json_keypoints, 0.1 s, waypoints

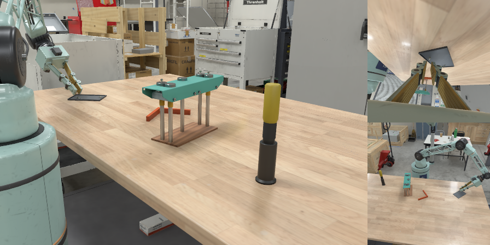R 722 305 48, -24 -75 -61, 95 -31 0, 16. Base. Camera -567 -690 371, 90 33 -30, 35 -94 0
{"arm": {"points": [750.6, 394.8, 121.8, 704.7, 310.1, 48.0, 738.7, 299.1, 48.1]}, "base": [0.0, 0.0, 0.000]}

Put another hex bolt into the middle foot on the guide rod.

{"arm": {"points": [750.2, 394.2, 112.8, 704.7, 310.1, 38.1, 738.7, 299.2, 38.1]}, "base": [-0.2, -0.3, 0.000]}
